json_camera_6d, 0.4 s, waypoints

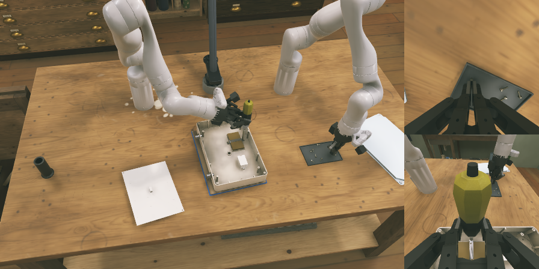R 157 -65 1272, 84 16 52, 23 76 -60, 33. L 532 63 1346, -2 59 80, -80 47 -37, 2. Camera 1131, 0 -61 -79
{"right": {"position": [0.157, -0.065, 1.272], "rotation": [0.494, -0.625, -0.604, 0.230, 0.764, -0.603], "gripper": 0.033}, "left": {"position": [0.532, 0.063, 1.346], "rotation": [0.601, 0.649, -0.466, -0.799, 0.475, -0.369], "gripper": 0.002}}

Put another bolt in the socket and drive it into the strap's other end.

{"right": {"position": [0.156, -0.063, 1.275], "rotation": [0.498, -0.626, -0.600, 0.229, 0.763, -0.605], "gripper": 0.024}, "left": {"position": [0.532, 0.063, 1.347], "rotation": [0.601, 0.651, -0.464, -0.799, 0.475, -0.369], "gripper": 0.000}}
